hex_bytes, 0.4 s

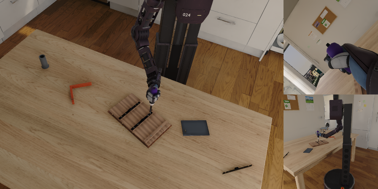R 144 993 750, 55 -12 -83, -83 -13 -54, 0, tips 31 52 87, 16 29 63, 5 27 62, -7 24 58, -18 24 54. Base. Camera 1208, 4 79 62, 100 -6 0

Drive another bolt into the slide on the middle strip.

7F07FE7FD7FE808812FFF8008008008008008008008008008008008007EF7F57FB800800800
